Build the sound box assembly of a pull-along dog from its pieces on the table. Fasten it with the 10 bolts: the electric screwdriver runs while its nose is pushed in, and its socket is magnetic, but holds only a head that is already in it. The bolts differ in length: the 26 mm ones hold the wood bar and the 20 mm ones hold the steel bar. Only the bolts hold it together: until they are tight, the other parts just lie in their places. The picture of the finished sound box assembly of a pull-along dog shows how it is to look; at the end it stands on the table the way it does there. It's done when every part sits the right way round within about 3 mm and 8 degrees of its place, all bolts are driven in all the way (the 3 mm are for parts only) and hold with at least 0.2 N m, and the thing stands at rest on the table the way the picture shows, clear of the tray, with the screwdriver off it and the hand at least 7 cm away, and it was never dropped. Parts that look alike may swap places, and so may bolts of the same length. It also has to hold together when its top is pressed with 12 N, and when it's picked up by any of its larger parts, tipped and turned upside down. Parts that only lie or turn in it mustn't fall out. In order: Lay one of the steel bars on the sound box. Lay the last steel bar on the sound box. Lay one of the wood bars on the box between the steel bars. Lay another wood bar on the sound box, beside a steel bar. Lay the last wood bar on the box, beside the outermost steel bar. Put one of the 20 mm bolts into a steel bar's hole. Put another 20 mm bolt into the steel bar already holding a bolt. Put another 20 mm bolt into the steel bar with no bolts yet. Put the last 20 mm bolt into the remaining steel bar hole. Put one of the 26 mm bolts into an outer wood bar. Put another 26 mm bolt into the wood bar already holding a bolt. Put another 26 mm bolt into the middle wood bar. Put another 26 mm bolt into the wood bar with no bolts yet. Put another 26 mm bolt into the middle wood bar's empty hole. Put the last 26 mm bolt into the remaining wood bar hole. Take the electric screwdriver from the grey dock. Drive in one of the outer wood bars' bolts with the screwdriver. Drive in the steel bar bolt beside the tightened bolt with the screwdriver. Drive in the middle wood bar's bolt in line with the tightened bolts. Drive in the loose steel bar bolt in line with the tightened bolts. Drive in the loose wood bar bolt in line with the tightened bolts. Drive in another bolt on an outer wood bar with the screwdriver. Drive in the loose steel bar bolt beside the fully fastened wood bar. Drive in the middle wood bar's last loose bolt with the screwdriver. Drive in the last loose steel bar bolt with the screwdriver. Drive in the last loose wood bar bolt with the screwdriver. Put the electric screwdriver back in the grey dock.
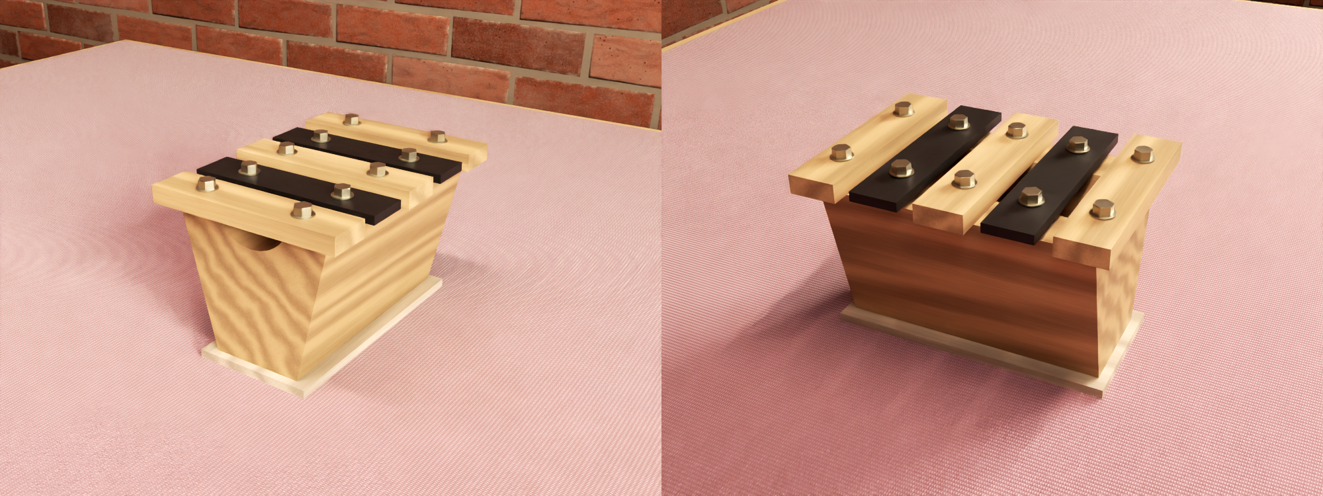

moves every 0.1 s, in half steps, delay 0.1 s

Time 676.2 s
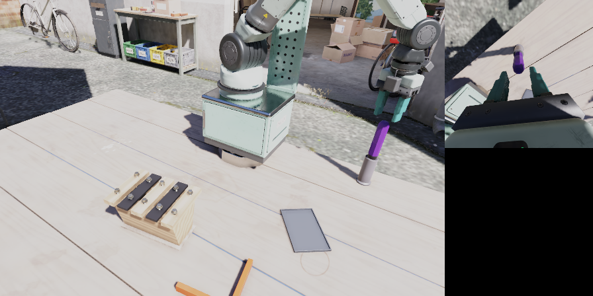C532 R627589442500600500554500416045e562482446

hold
hold
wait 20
R500502500
R500510500
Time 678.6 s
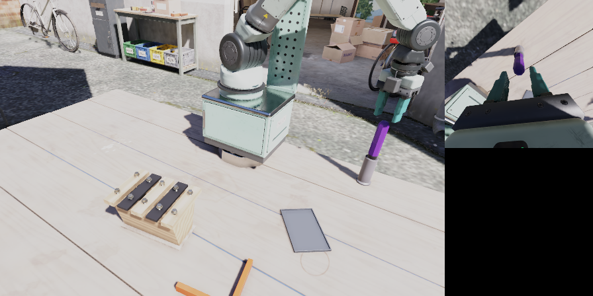C532 R627590442501600500554500416045e562482446

R502524500500498500500
R502544500
R502564500
R502572502
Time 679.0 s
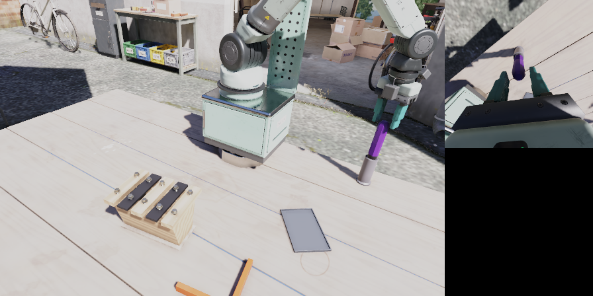C532 R628596442500600501555500417045e565484445

R500574500e537536481
R500560502
R498538502
R498520502
